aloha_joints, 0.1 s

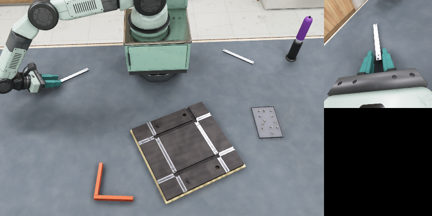R joints 82 87 20 56 -29 99 1, 79 -439 20, -43 73 -53, 86 51 0, 26. Camera 1001 -31 1071, -58 3 -81, 5 100 0
[1.434, 1.527, 0.342, 0.972, -0.500, 1.727, 0.023, 0.27]

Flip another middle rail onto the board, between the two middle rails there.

[1.433, 1.527, 0.341, 0.972, -0.500, 1.727, 0.023, 0.24]
